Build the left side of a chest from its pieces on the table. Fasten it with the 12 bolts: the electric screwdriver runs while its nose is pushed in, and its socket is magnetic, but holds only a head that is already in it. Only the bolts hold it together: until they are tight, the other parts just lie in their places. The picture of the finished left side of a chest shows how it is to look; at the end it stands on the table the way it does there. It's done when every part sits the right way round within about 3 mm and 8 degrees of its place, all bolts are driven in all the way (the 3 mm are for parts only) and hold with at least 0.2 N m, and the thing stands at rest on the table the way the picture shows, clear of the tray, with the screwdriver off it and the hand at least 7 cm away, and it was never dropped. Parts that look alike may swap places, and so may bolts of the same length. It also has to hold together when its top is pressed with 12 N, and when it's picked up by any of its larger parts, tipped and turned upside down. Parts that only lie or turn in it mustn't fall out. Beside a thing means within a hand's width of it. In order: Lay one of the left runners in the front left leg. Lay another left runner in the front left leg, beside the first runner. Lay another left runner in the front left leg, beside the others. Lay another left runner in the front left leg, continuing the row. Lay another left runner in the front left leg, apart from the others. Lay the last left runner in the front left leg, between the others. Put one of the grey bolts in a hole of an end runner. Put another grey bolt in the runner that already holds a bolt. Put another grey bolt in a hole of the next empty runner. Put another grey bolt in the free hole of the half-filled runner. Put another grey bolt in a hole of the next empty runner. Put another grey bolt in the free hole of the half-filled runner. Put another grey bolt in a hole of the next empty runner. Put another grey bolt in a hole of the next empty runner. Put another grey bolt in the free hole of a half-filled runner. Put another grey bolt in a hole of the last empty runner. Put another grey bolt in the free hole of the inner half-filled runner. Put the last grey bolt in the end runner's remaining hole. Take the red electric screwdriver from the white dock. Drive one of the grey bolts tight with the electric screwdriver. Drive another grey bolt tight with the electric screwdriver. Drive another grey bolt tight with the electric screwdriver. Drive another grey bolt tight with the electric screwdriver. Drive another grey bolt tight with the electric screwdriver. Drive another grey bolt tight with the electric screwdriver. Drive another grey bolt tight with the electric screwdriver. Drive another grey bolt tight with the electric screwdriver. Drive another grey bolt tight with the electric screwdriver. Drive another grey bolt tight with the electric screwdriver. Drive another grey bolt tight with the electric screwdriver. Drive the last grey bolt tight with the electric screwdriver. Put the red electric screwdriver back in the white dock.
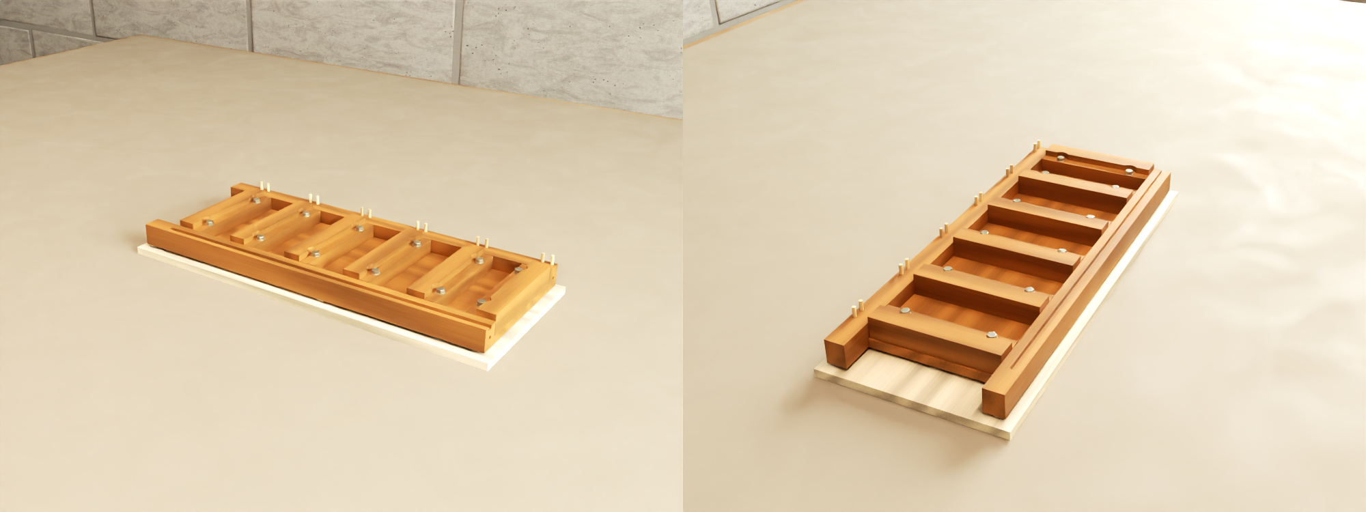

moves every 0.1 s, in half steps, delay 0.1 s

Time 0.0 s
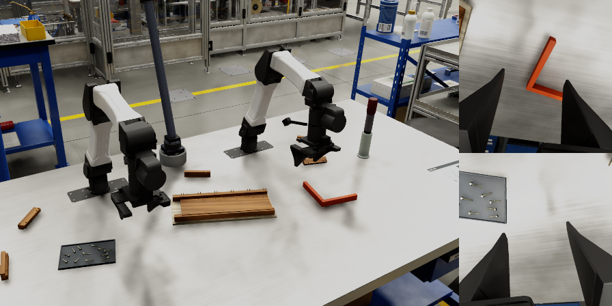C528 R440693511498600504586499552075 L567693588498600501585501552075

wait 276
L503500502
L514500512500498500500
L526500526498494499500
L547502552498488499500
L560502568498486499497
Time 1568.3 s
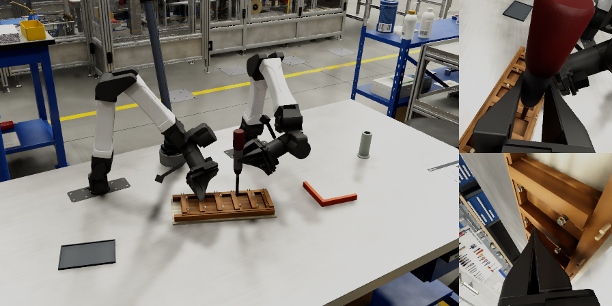C528 R482713552545562436474578558000 L510680563413538468461489592029

L497418498476500526500
L494406499475502527500
L495396497473502528500
L492398498
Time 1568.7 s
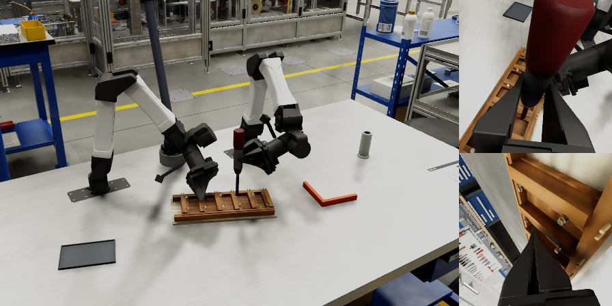C528 R482713552545562436474578558000 L510676563412534467462488592029

L496418500482502515500
L497436501488502509500
L497446501492500507500
L498454499494500503500
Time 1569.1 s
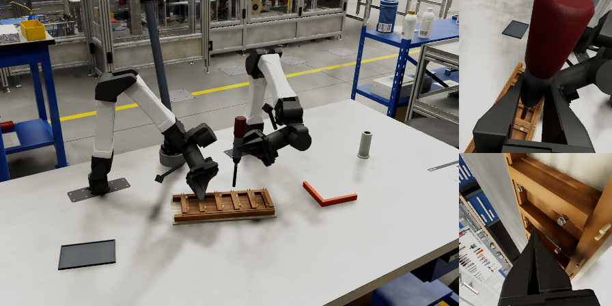C528 R482713552545562436474578558000 L510669563411531466462491592029

L499460493495502502500
L500464484495502502500
L502472469495504504500
L500472454494506506500
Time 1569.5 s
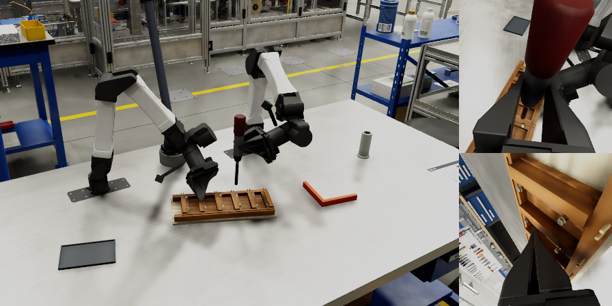C528 R482713552545562436474578558000 L510668561413536468462490592029

L501472445492506507500
L499470444489506508500
L499472453
L498478467490504510500
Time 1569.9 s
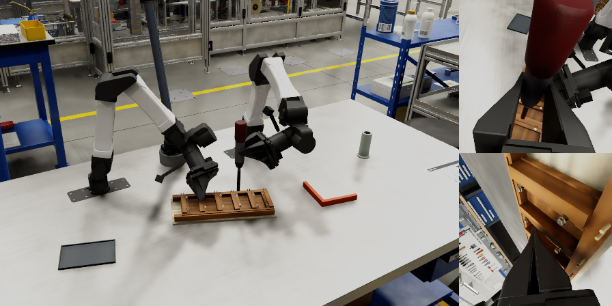C528 R482713552545562436474578558000 L511669551412538472465489593029

L497480480
L496478486488502509500
L495472493
hold
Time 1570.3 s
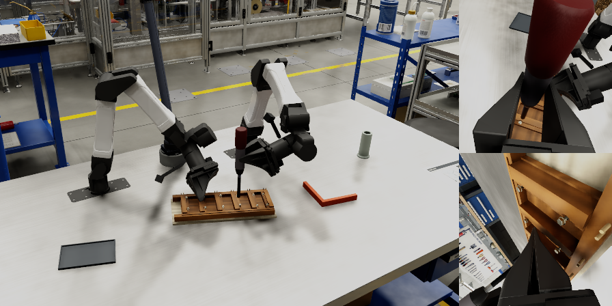C528 R482713552545562436474578558000 L511671548411537473466488593029

L497468498
hold
hold
hold
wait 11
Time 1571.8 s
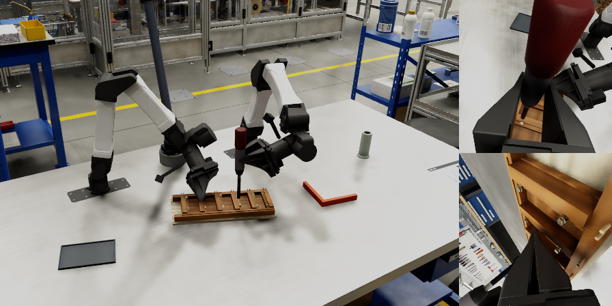C528 R482713552545562436474578558000 L511671548411537472466490594029

hold
hold
hold
hold
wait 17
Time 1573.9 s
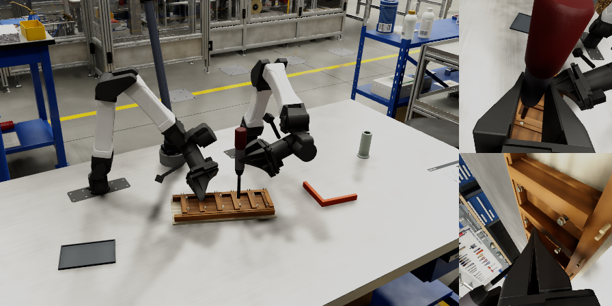C528 R482713552545562436474578558000 L511671548411537472466490594029

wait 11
L498472499491500508500
L501476498
L500482500493500508500
L501484498
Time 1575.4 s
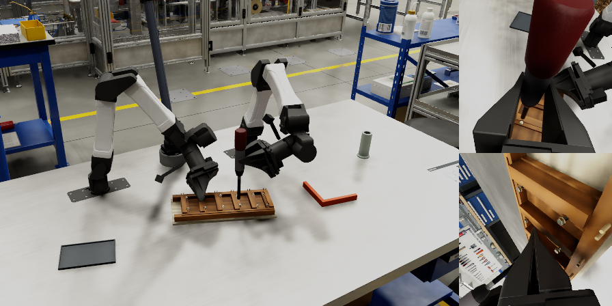C528 R482713552545562436474578558000 L512672548412538472466489594029

L504488497
L505488496491500508500
L504490497492498507500
L504488497
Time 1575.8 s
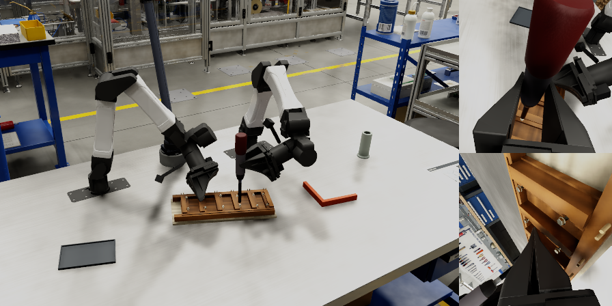C528 R482713552545562436474578558000 L512677548412539473466489593029

L503488499492500507500
L502484497
L502486497494500506500
L505486496
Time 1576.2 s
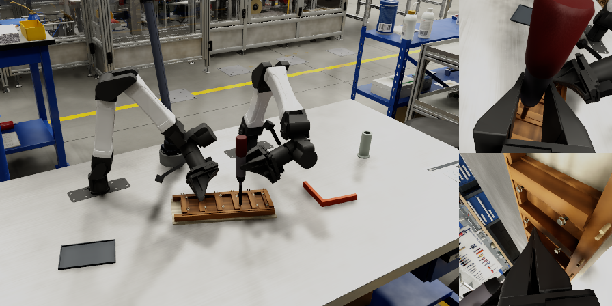C528 R482713552545562436474578558000 L513678548412540472466490593029

L507484495
L512482495
L512482495493498508500
L512482495
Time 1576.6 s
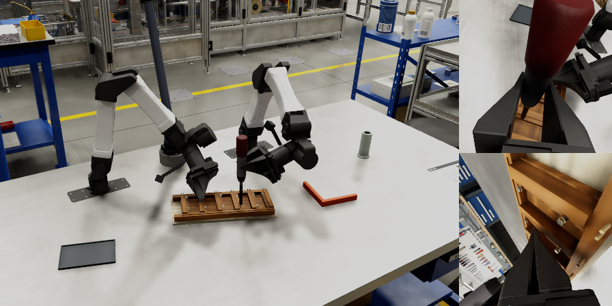C528 R482713552545562436474578558000 L513677548412539473466489593029

L508482498
L505482498
L500482500
L496480503
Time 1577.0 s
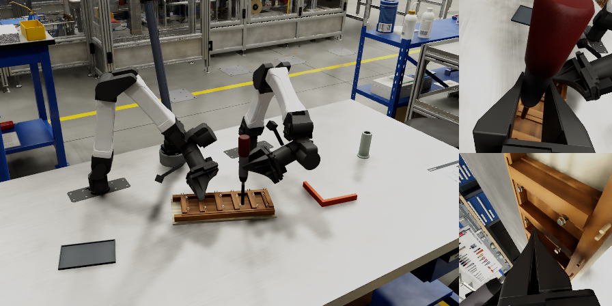C528 R482713552545562436474578558000 L514677548412538472466489593029

L494480503494500506500
L493480501
L492480498495500504500
L489480499
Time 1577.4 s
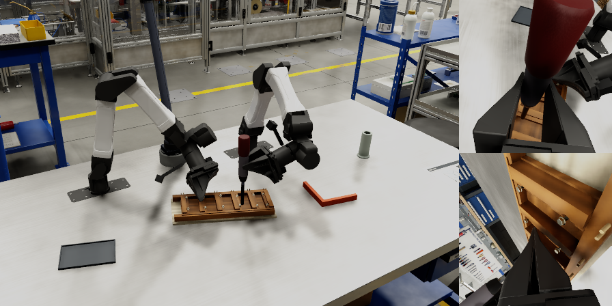C528 R482713552545562436474578558000 L514677548412538472466490593029

L487480499
L488482500
L489482499496500503500
L489484499
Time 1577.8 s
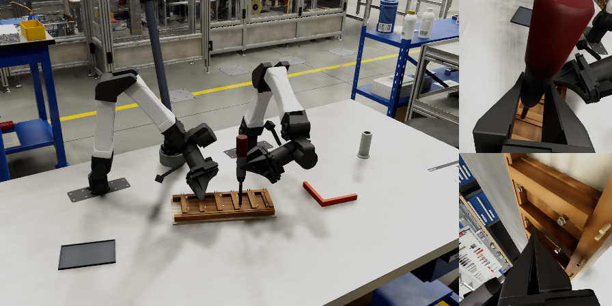C528 R482713552545562436474578558000 L512678548412539472466490593029

L489486499496500503500
L489484499
L488486500495502504500
L488488500496502503500
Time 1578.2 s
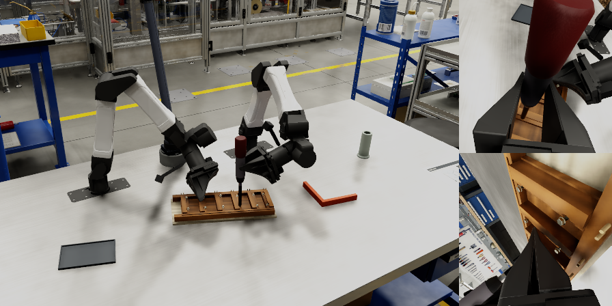C528 R482713552545562436474578558000 L512678548413540472465489593029

hold
L488488500
hold
L490488501495502504500
hold
L488488500
hold
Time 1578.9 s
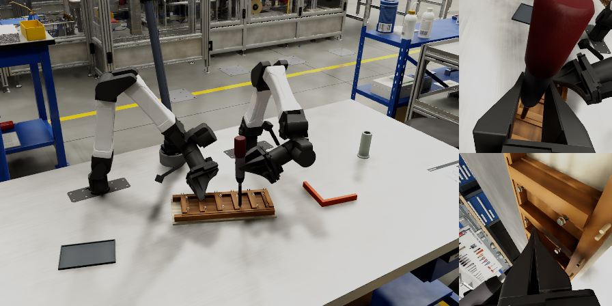C528 R482713552545562436474578558000 L511678548413541472465490593029

hold
hold
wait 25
L496490500
L503496499496502503500
